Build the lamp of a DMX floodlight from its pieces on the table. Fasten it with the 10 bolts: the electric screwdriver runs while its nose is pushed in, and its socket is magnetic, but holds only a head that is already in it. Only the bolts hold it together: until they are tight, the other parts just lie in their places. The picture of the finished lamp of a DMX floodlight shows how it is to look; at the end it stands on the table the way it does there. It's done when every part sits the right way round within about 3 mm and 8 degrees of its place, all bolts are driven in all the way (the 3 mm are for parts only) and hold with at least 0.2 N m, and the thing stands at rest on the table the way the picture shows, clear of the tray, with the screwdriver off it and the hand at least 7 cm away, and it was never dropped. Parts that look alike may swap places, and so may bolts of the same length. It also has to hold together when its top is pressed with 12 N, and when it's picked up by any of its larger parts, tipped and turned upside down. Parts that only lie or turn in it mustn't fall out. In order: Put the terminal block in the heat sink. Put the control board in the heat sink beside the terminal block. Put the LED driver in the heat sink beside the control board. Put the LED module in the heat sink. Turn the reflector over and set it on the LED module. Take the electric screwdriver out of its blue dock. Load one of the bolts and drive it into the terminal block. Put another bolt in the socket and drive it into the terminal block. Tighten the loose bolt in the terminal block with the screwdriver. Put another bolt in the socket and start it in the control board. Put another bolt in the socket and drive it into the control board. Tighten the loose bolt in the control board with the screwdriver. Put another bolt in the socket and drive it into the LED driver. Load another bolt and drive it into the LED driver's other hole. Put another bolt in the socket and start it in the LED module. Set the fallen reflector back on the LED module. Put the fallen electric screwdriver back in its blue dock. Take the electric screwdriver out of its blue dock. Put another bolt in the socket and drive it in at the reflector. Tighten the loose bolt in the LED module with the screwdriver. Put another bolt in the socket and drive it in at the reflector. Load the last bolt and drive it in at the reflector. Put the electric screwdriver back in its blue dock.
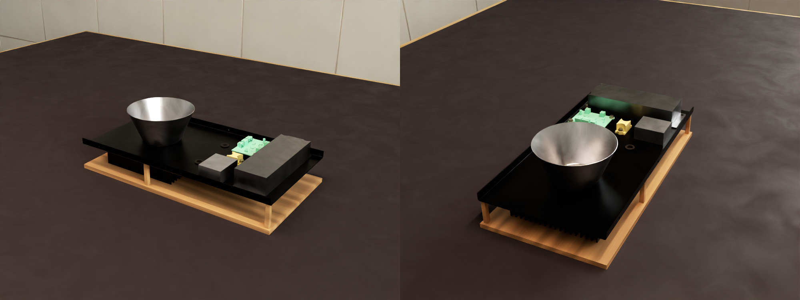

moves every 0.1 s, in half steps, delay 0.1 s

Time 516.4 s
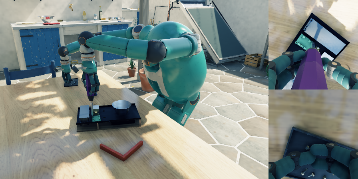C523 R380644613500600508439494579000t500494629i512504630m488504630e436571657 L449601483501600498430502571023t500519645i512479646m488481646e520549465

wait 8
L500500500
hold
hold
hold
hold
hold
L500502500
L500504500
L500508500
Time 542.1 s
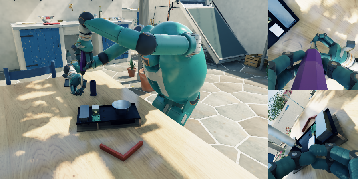C523 R428620522550526417436575485000t500495628i512503629m488504630e444603631 L434580515481596520418473551023t500519645i512479646m488480646e512544474

R477490542506502499500t500500499i500501500m500499500 L522506462495500497500
R468488563512502496500t500497500i500504500m500503500 L532510444493500493500
R465492580529506493500t500494501i500507501m500506501e482454557 L540514428489500491500
R464498589544510488500 L544516421488500490500
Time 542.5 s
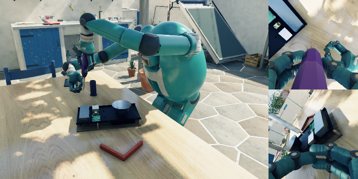C523 R423619531549529418436576489000t500494628i512504629m488504630e442600637 L439582508483597516418477552023t500519645i512479646m488480646e515544470

R465504594552514486500t500496501 L546518418486500488500
R466508592555518486500 L548520419487500487500
R465508594555520486500 L549516417486500488500
R466508592554522487500 L551518419486500488500
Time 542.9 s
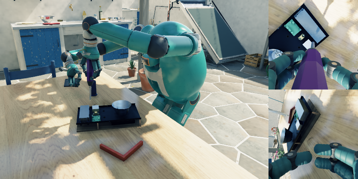C523 R415620550545553428444580524003t500489629i512509630m488509631e438587649 L449586490492599507416489553023t500519645i512479646m488480646e523544463

R465510590553526492500 L545524427488500490500
R465514590554528494500 L535528439491500492500
R465518590552530493500e496448524 L522530462494500494500
R468520589551532495500 L510528485
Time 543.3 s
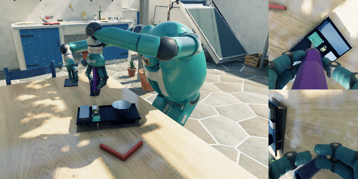C523 R407623570537575446458566562004t500489629i512510630m488510631e437576657 L459591475499600499416499554023t500519645i512479646m488480646e531545458

R466524588550532500500 L501524498
R468528586548534503500 L500518500
R466534588547536505500 L500512500
R468536586546538506500
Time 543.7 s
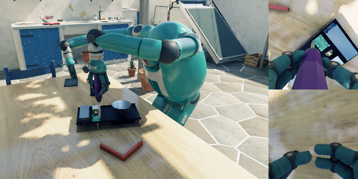C523 R401628587529589466475542587004t500489629i512510630m488510631e437568661 L460597473500600498416501554023t500519645i512479646m488480646e532548457

R470536579542536508500
R476536570537532510500
R484534547525520509500
R493530522512510503500
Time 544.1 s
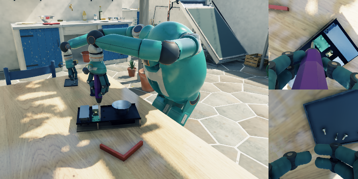C523 R393636607517598492502508600004t500489629i512510630m488510631e437566662 L460598472500600498416501554023t500519645i512479646m488480646e532548457

R499520504504504501500
hold
hold
hold
